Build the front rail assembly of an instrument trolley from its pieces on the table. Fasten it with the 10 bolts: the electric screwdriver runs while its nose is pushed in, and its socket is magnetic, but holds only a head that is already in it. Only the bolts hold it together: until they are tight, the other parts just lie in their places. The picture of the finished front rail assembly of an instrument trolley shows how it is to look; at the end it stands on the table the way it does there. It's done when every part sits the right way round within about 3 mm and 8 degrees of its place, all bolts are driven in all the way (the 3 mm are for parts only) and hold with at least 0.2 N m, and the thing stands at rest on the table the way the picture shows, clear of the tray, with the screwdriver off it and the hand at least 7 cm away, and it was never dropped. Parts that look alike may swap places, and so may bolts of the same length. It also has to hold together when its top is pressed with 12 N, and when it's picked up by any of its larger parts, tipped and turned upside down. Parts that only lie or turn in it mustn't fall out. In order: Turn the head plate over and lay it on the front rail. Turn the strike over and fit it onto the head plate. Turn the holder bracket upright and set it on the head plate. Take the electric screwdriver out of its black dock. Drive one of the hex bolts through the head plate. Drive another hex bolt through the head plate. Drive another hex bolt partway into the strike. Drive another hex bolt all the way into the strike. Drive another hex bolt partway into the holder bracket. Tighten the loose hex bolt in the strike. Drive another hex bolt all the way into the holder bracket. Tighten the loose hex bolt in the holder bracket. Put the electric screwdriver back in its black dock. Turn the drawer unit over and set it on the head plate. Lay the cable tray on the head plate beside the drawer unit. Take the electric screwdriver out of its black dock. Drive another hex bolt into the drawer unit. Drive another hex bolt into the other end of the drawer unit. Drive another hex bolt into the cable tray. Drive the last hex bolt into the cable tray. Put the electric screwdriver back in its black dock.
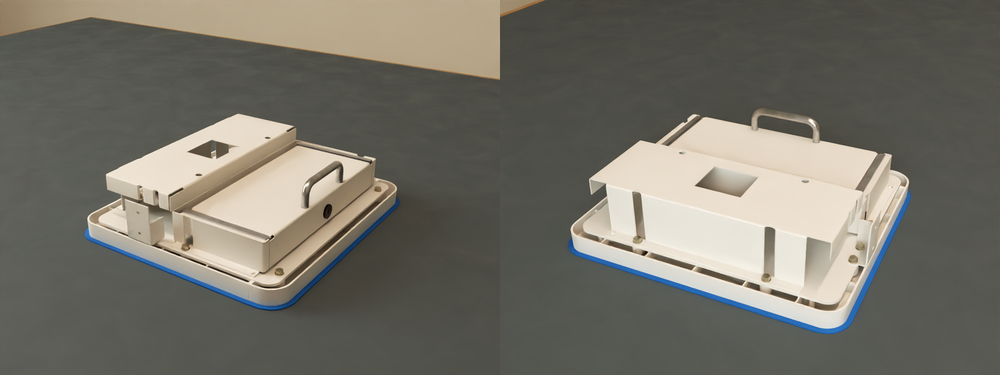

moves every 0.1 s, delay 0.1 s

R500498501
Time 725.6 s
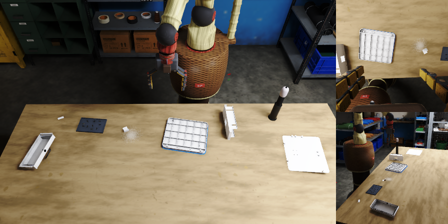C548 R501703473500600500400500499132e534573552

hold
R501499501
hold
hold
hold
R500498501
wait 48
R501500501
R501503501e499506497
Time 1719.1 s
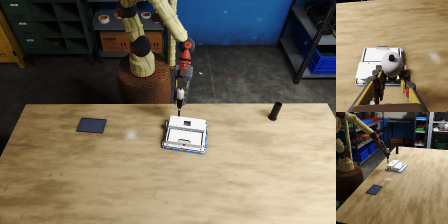C548 R518737485490575435401498514029e462622587

R497498502
hold
hold
Re500506500
hold
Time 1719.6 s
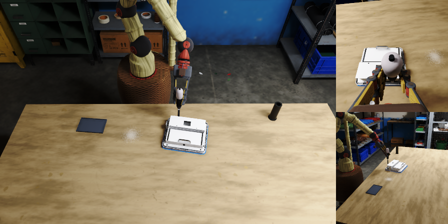C548 R517737486491575434401499513029e461623588

hold
hold
hold
hold
hold
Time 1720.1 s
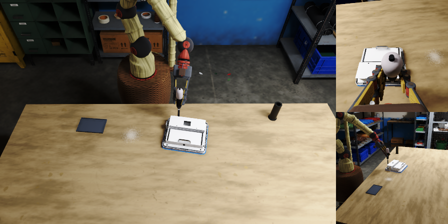C548 R517737486491575434401500513029e460624588

hold
hold
hold
hold
hold
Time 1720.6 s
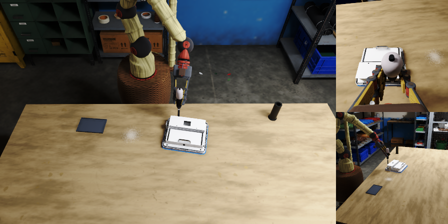C548 R517737486491575434401500513029e460624588

hold
hold
hold
hold
hold
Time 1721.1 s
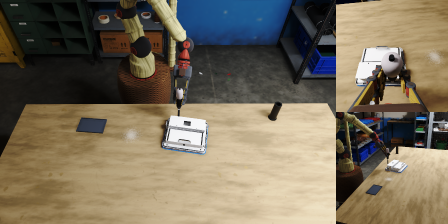C548 R517737486491575434401500513029e460624588

hold
hold
hold
hold
R499499501
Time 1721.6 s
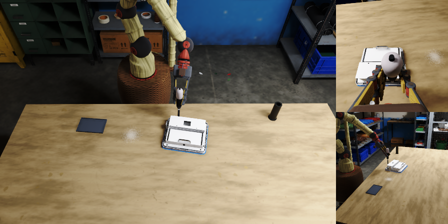C548 R517737486491575434401500513029e460624588

R500500500
R500502500
R500502500
hold
R499502500
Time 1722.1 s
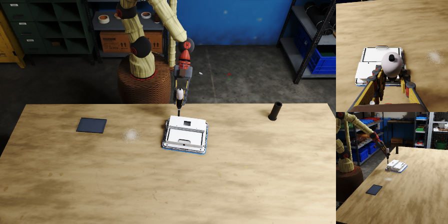C548 R518738486490575435401498514029e461624588

hold
hold
hold
R499502501
hold
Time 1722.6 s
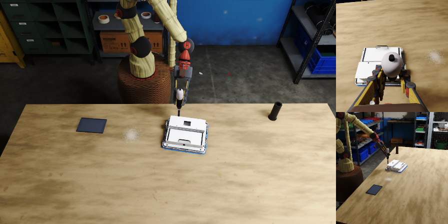C548 R518738485490575435401499513029e461624587

hold
hold
R499502500
hold
hold
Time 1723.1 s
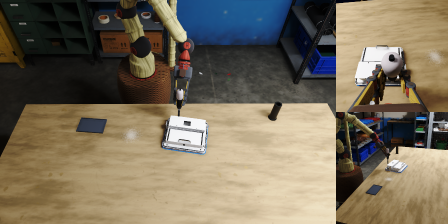C548 R518739485490575435401499513029e461624587

R499502501
hold
hold
hold
R499502500
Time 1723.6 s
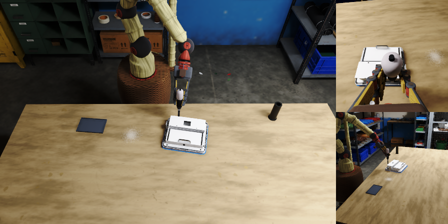C548 R518739486490575434401499513029e462624587

hold
hold
R499502501
hold
hold
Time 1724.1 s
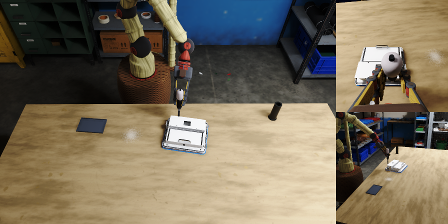C548 R518739485490575435401498513029e462624587

R499502500
hold
hold
R499502501
hold
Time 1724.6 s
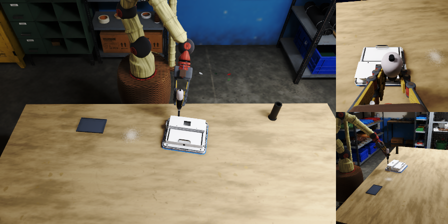C548 R518739485490575435401498513029e462624587

hold
R499502500
hold
R498502501
hold
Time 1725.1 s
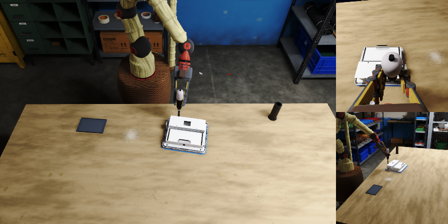C548 R518739485490575435401498513029e462624587

R499502501
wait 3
R499499501
R499496501
R499494501
R499492502
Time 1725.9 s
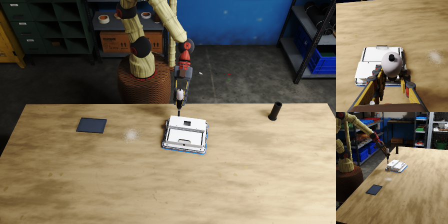C548 R518738485490575434401498513029e461624587

R499490503
R500488504
R500492503
hold
hold
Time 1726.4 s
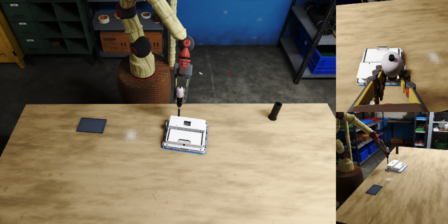C548 R518735486490575434401499513029e459624589

hold
R499497502
hold
hold
hold
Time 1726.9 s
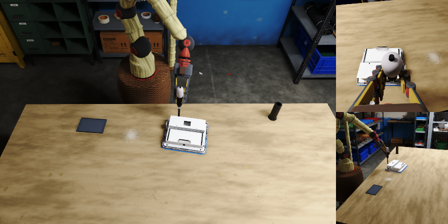C548 R518735486490575434401499513029e459624589

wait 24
R499499500
R499501498
R499501498
R499499500
hold
